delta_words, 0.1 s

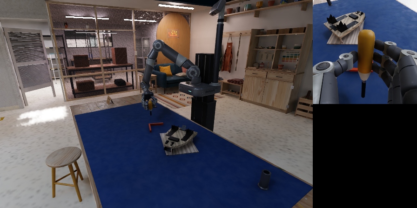R -63 509 1419, 21 47 -86, -98 11 -18, 28, tips 0 -26 174, 30 26 178, 0 26 178, -30 26 177. Base. Camera 690, -1 33 94, 100 2 0

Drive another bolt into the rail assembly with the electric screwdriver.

R left 12 down 7 away 46 tipaway 4 cw 2 close 15t500522491i500485495m500487497r500486495 B500500500
